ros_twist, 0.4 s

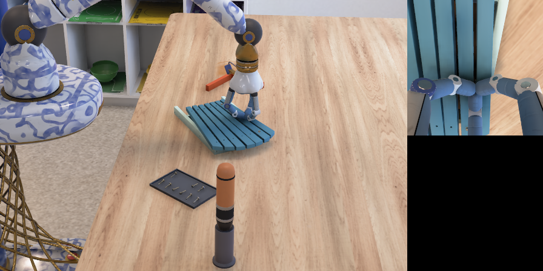R 613 118 35, 0 0 -100, 100 10 0, 0, tips 0 -8 132, 8 4 132, -7 4 133. Base. Camera 632 -1567 903, -7 87 -48, 100 8 0

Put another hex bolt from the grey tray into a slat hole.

twist: {linear: {x: 0.000, y: 0.000, z: 0.031}, angular: {x: 0.00, y: 0.00, z: 0.00}}
gripper: {position: 0.000}
thumb: {thumb_x: 0.000, thumb_y: 0.000, thumb_z: 0.000}
index: {index_x: -0.003, index_y: -0.001, index_z: -0.002}
middle: {middle_x: 0.003, middle_y: -0.002, middle_z: -0.003}
cmd_vel: {linear: {x: 0.000, y: 0.000}, angular: {z: 0.000}}
